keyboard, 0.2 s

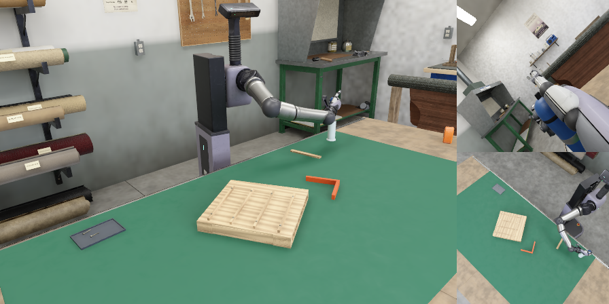R 502 442 1825, -24 -16 96, 97 -7 23, 0, tips 57 79 66, 18 37 76, 4 31 71, -9 35 71. Base. Camera 654, -2 37 93, 100 4 0

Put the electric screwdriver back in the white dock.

> f1
